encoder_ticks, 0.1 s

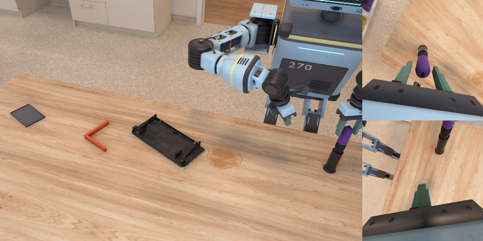R joints 116 39 -89 112 -72 73 -49, 414 -73 184, -22 38 -90, 87 50 0, 0. L joints 121 37 -88 119 -85 92 -74, 420 130 198, 0 0 -100, 42 -91 0, 52. Torso joints 401. Base. Camera 1389 -197 942, -73 -22 -65, -30 95 1
3367,2489,1038,3327,1230,2884,1490,0,3422,2471,1048,3400,1077,3098,1212,52,401,0,0,2048

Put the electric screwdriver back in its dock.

3367,2489,1038,3327,1230,2883,1490,2,3454,2467,1078,3387,1122,3131,1207,52,401,0,0,2048
